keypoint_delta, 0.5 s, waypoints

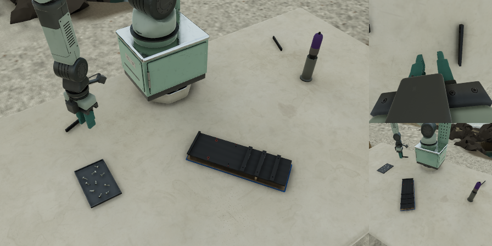R -331 843 825, 0 100 0, -83 0 56, 28. Camera 898, -1 72 69, 100 1 0

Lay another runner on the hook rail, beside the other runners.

R453523540500499500501499501
